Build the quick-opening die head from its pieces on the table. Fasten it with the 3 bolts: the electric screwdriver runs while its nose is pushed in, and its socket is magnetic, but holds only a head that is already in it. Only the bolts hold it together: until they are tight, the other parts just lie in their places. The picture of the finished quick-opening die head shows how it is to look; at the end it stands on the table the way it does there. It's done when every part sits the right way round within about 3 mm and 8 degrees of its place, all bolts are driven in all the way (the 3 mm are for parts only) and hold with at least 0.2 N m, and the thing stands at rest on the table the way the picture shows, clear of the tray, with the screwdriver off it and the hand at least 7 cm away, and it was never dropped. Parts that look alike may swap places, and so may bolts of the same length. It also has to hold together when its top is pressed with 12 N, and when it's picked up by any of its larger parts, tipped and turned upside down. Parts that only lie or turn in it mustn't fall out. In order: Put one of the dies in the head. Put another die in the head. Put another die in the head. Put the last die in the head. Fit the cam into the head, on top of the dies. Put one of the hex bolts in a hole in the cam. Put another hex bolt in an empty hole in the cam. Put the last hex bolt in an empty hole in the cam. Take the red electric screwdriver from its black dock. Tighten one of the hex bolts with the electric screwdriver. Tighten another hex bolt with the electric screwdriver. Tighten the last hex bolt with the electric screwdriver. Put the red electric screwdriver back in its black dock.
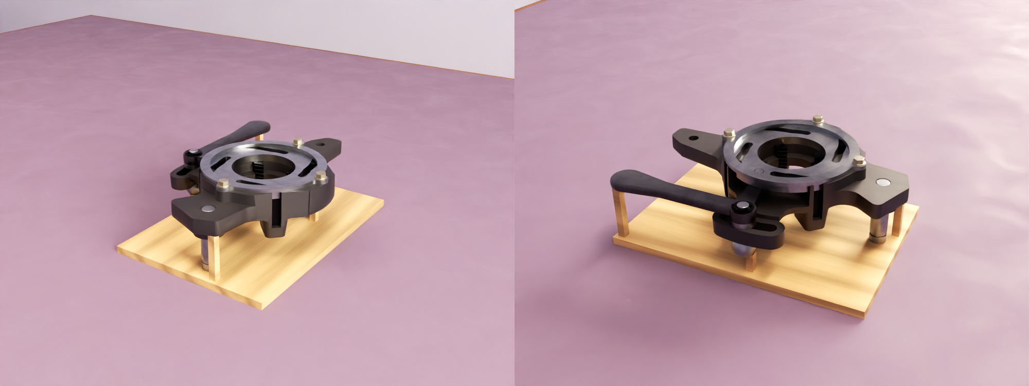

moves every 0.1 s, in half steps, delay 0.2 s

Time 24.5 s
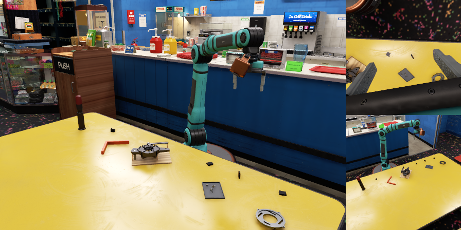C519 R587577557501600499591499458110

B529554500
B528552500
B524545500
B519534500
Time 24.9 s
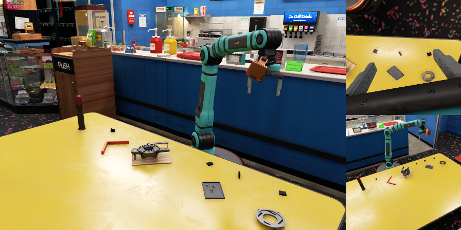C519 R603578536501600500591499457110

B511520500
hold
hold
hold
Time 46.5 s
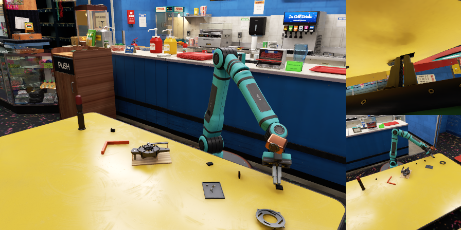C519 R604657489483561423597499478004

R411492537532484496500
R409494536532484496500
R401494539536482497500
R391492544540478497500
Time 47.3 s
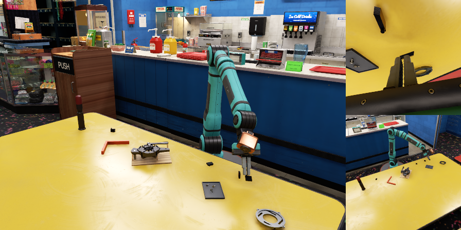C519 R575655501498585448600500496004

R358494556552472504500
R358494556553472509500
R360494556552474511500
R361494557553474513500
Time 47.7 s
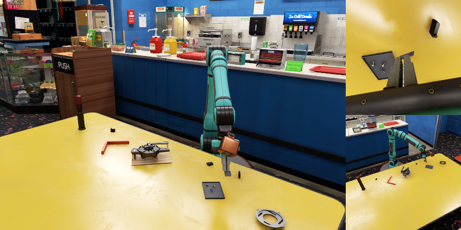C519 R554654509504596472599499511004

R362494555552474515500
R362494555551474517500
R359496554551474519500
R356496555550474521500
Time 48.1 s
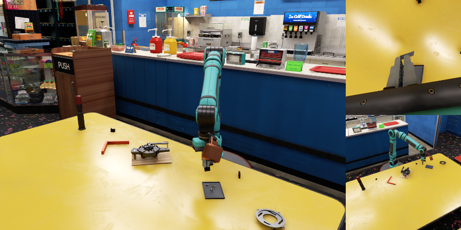C519 R533654517501600499597499525004

R355496557552474521500
R355496557551474523500
R363500554546476524500
R377504546540478523500
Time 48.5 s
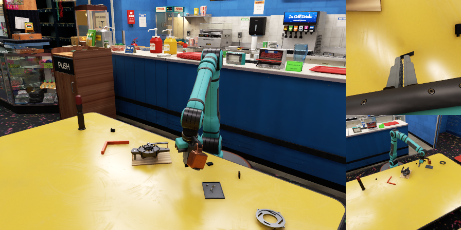C519 R512654526491597524592500538004

R405516536531482519500
R438534524520488515500
R466544514
R486540507
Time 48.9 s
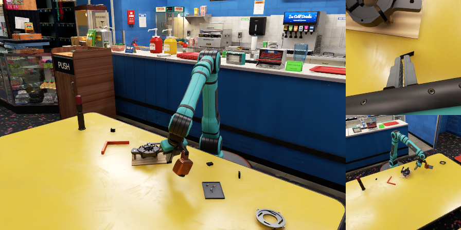C519 R493655533477588542587499549004

R497528503
hold
R501506503500500500514
hold
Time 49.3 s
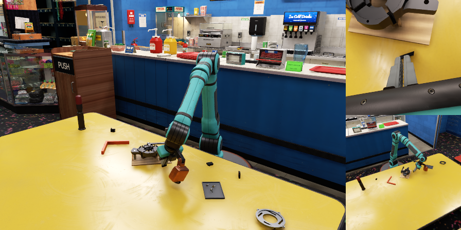C519 R489661535473585546586500551004

hold
R500498500
hold
hold
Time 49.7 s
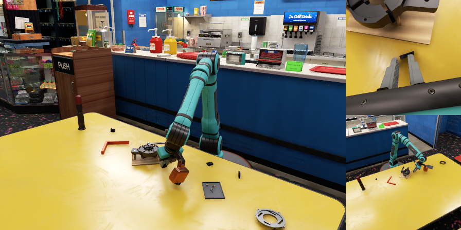C519 R489662535473585546586500551018

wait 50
R501486503
R501472503
R501458503498508499500
R501454503494518498500
R501464503487538495500
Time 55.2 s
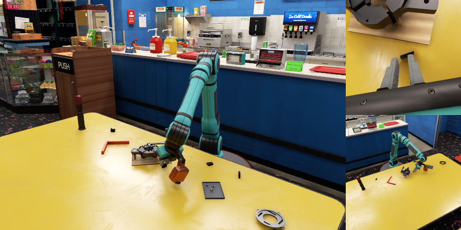C519 R489660535473585546586500551018

R500478504480560492504
R500492506473578493500
R500498506468588493500
R501500507467592497500
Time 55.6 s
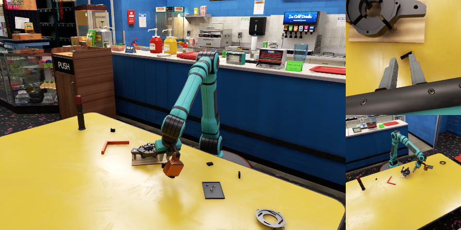C519 R489655535484588544595500532022

R501502507465594501500
R501502507465594505500
R502502505466594510503
R504500506467594512500
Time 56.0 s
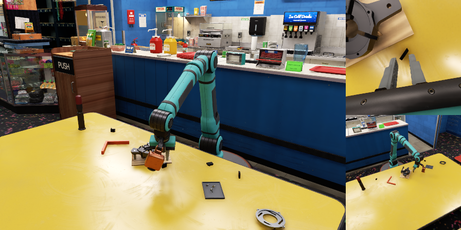C519 R489655536504595530599500484022

R503498508469594517494
R501500507473590519500
R502500505476584520500
R503508503483566519500
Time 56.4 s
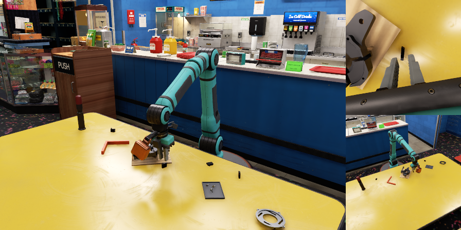C519 R489656536508599510579500438020

R503516503490544513500
R503516503494522508500
hold
hold
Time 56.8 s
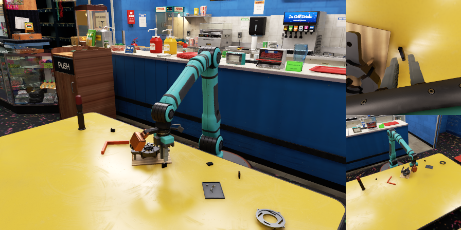C519 R489657537501600500553499415020

hold
hold
hold
hold
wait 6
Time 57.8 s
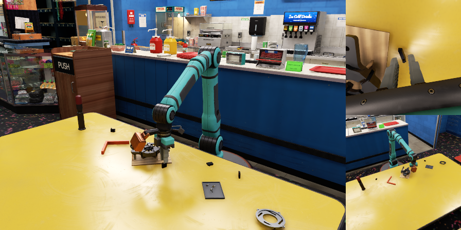C519 R489658537500600499551499414020

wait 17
R499498502500498500500
R499500502500492500500
R498504504500486500500
R499508502500482500500
R501510503500484500500
R501512503500488500500
R501512503
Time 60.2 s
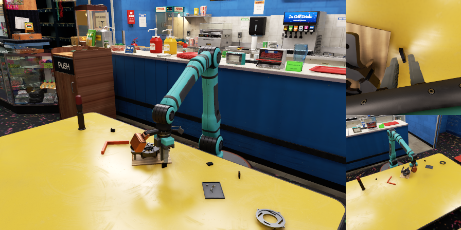C519 R489659537500600499556499417020

hold
hold
hold
R502498501500500500480
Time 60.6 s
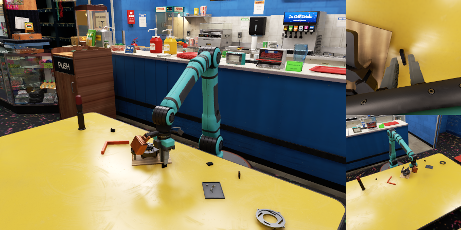C519 R489661537500600499560499420020

hold
hold
hold
hold
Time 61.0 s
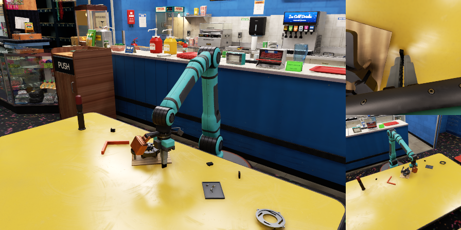C519 R489661537500600499560499420005

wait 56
R501494503
R501478503
R499454502
R490418502498498499500
R476394505497494497500
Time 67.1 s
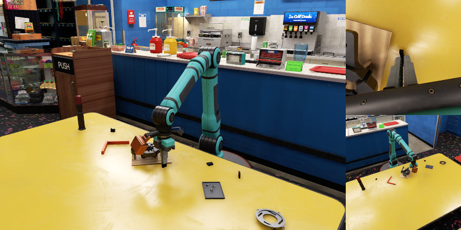C519 R489660537500600499560499420004

R446398515492486492500
R416420526488480488500
R387454538485472485500
R373478545483468484500
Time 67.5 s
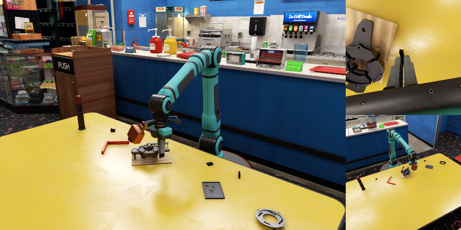C519 R485646538502600497563496423004

R378492544483470484500
R396498541486474486500
R434504533491482490500
R471510529
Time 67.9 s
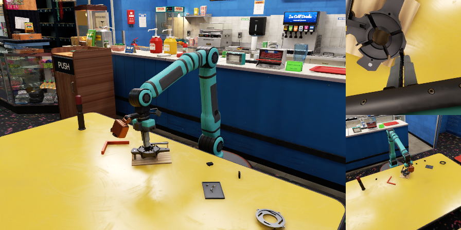C519 R466642545512599489574484434004

R503514529
R518514529
R517508522
R512502514
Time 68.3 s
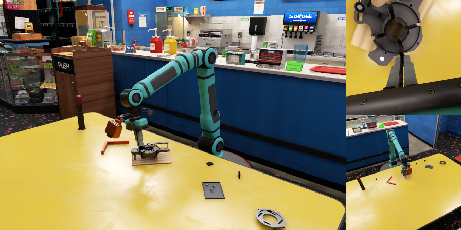C519 R461644549516598488577480440004

hold
hold
hold
hold
hold
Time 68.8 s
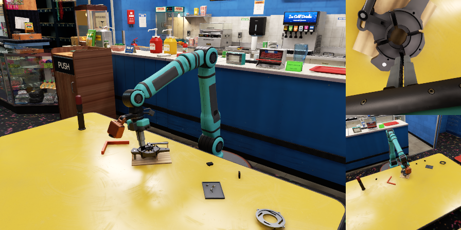C519 R463645551516598488577480440004

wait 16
R504498502
R508498506499498502500
R510496506497496501500
hold
R506496502
R504498502500500500500
hold
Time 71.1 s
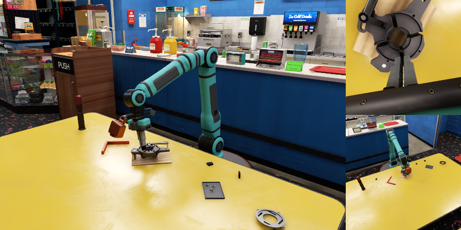C519 R464645552515598487578480441004

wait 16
R502500501
R503504499
R504508500
R504508500
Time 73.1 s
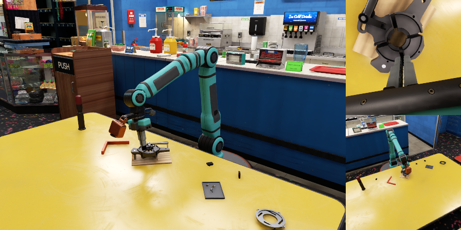C519 R464645552515598487578480441004

R504508500
R502506501
hold
R499502502
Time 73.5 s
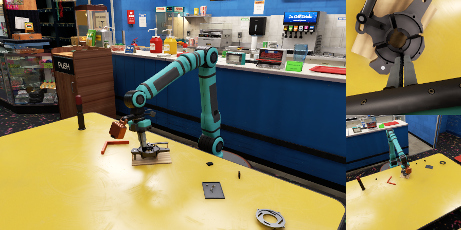C519 R464647552515598487578480441004

R499500502
R497500503
R498498504502500501500
R499498502506500507500
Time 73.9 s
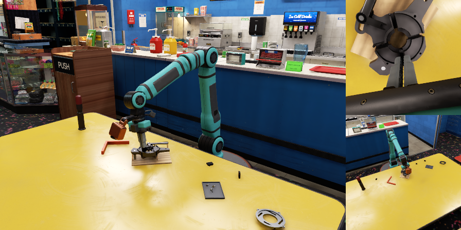C519 R464648552516598487578480441004

R503500499510500513500
R505500498515500517500
R506502496519500517500
R507504494521500511500
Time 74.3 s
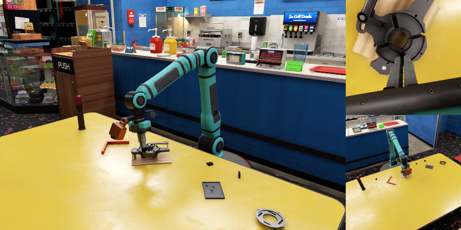C519 R464648552512599490579484440004

R507504494522500509500
R506508496
R504508500508498508500
R504510502499498508500
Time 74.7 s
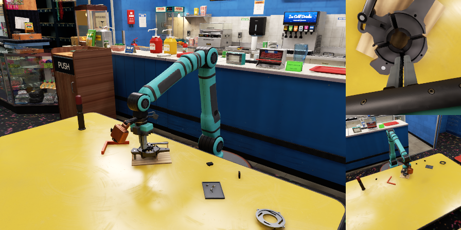C519 R464649551506600501579496439004

R504512502494500508500
R504512502492500508500
R503510503493500506500
R502510501
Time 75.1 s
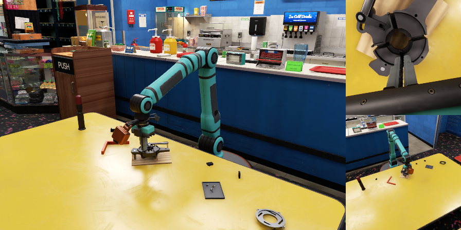C519 R464651551502600502580499440004

R502508501497500501500
hold
hold
hold
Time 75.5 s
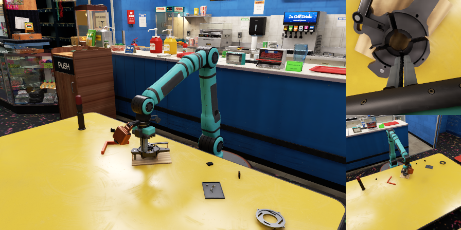C519 R465653551500600499580500440004

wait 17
R502500501500500500515
R502500501500500500506
hold
hold
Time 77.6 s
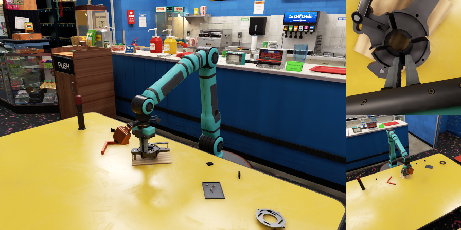C519 R465653551500600499580500440019

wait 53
R502496501
R502484501
R504468502
R521452502501494498500
R544444499506486496500
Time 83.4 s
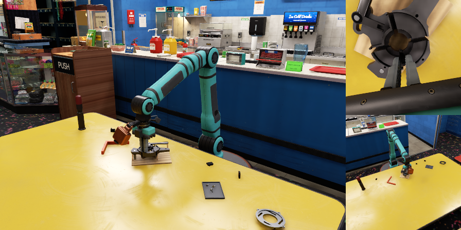C519 R465652551500600499580499440010

R580448494511474494500
R613458488515464491530
R637466483520458489500
R647472481522454490500
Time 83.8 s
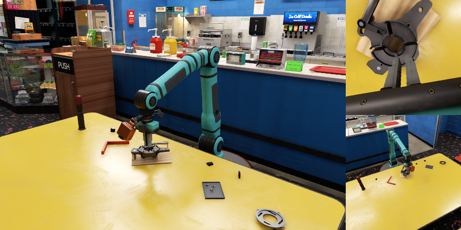C519 R471645550502600503584500446010

R648480482524452490500
R648488483524452490500
R647502485525452491500
R644512486525452493500
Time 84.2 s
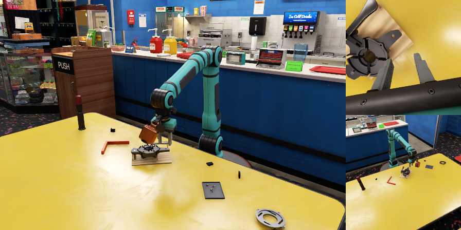C519 R493641547505599515595500468040

R644526486526452496500
R644536486525454497500
R640546487524454499500
R637552488524456499500
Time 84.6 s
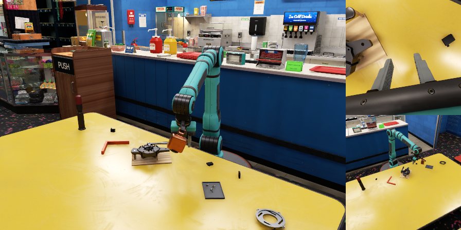C519 R515643545502596528600500493040

R633554488522456500500
R626552489521460502500
R599550491516468502500
R565548495510480502500
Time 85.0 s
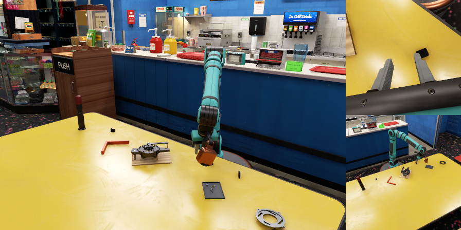C519 R536651542493592540599500517040

R533536499506490500500
R514522502503496499500
R506508502
hold
